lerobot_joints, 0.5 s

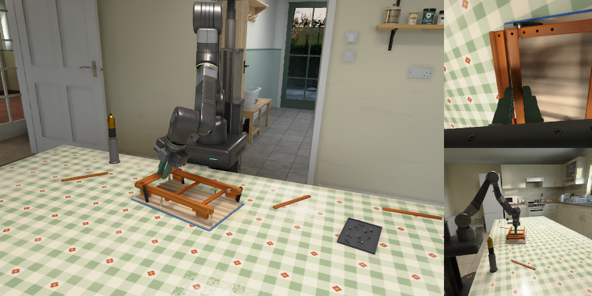R joints -19 47 98 -28 53 52, 501 1 77, -11 -42 -90, 20 88 -44, 13. Torso joints 432. Base. Camera 1382 530 504, -89 -32 -31, -35 94 3
{"j1.pos": -18.7, "j2.pos": 46.7, "j3.pos": 98.3, "j4.pos": -27.6, "j5.pos": 52.9, "j6.pos": 52.2, "grip.pos": 12, "t1.pos": 432.3, "forward.pos": 0.0, "left.pos": 0.0, "turn_left.pos": 0.0}

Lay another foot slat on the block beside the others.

{"j1.pos": -18.9, "j2.pos": 45.7, "j3.pos": 97.7, "j4.pos": -27.0, "j5.pos": 54.4, "j6.pos": 51.4, "grip.pos": 19, "t1.pos": 432.4, "forward.pos": 0.0, "left.pos": 0.0, "turn_left.pos": 0.0}
